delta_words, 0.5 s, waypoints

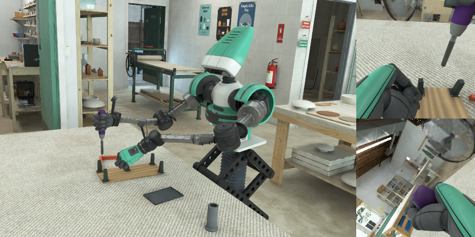R -293 387 1390, 48 -13 -87, -88 -8 -47, 0, tips 35 63 103, 20 35 71, 5 36 68, -9 33 63, -22 32 60. L -239 595 1413, -44 77 46, 73 0 69, 0, tips 21 -44 81, 17 -48 125, 6 -43 74, -10 -40 66, -22 -39 60. Base. Camera 686, 1 25 97, 100 -5 0

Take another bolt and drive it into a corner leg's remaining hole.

R right 2 up 1 near 2 tipaway 0t499502499i502510483m501509489r499512492l499511490 L right 2 up 1 near 2 tipaway 0t500500500i499499500m500500500r500500500 B510456500
